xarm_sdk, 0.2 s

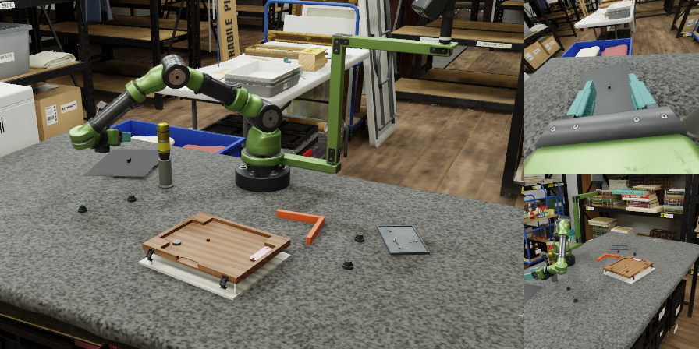R 164 -419 133, -93 -22 -29, -24 97 3, 60. Camera 1615 794 731, -84 -41 -36, -44 90 1
arm.set_servo_cartesian([164.3, -419.1, 133.0, 173.3, -73.0, -159.9])
arm.set_gripper_position(541)

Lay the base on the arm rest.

arm.set_servo_cartesian([156.4, -428.0, 134.3, 174.5, -66.8, -160.0])
